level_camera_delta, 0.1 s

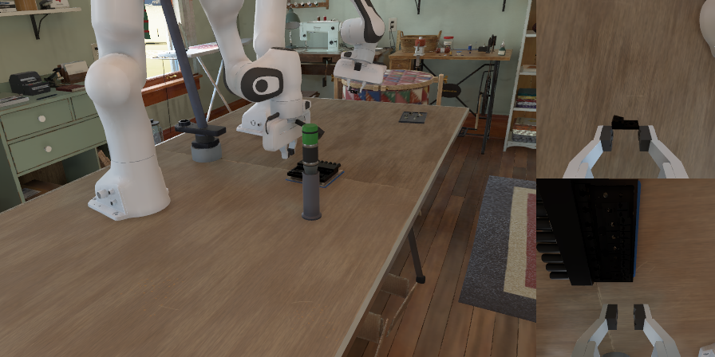R 34 411 1141, 1 100 0, -55 0 -84, 17. L 335 373 1757, -30 88 -36, -93 -18 32, 27. Camera 1251, -2 39 92, 100 6 0

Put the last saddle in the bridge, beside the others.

R500488501 L501490453491517507490
